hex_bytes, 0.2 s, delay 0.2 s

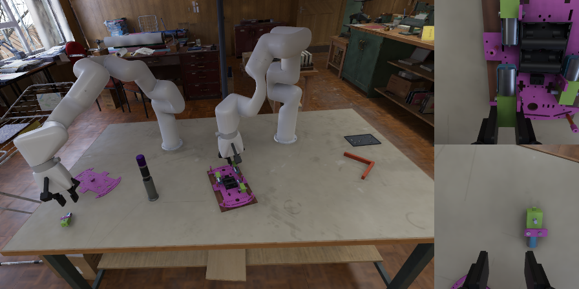R -636 617 617, 13 99 -9, -96 10 -27, 40. L 20 626 807, 8 99 13, -96 11 -26, 18. Camera 724, -4 55 83, 100 8 0

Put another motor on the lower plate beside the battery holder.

7E18518297C27EE8088D8800801800800800800FFA
